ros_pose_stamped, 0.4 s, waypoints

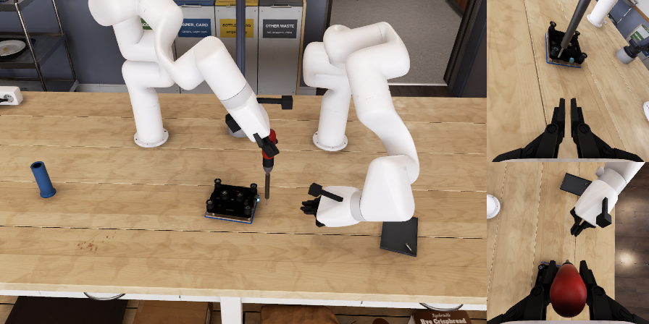R 480 95 295, -2 50 -87, 100 6 1, 34. L 508 216 100, -48 -69 -54, -87 29 41, 8. Camera 1351 71 936, -78 -4 -63, -4 100 -1
right_pose: {position: {x: 0.4803, y: 0.0955, z: 0.2945}, orientation: {x: -0.662, y: -0.703, z: -0.180, w: 0.186}}
right_gripper: {position: 0.0344}
left_pose: {position: {x: 0.5082, y: 0.2156, z: 0.0999}, orientation: {x: 0.587, y: -0.651, z: 0.108, w: 0.468}}
left_gripper: {position: 0.0078}

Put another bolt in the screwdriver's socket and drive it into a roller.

right_pose: {position: {x: 0.4662, y: 0.0473, z: 0.2874}, orientation: {x: -0.684, y: -0.682, z: -0.186, w: 0.181}}
right_gripper: {position: 0.0000}
left_pose: {position: {x: 0.4846, y: 0.2573, z: 0.1058}, orientation: {x: 0.812, y: -0.425, z: -0.035, w: 0.399}}
left_gripper: {position: 0.0090}
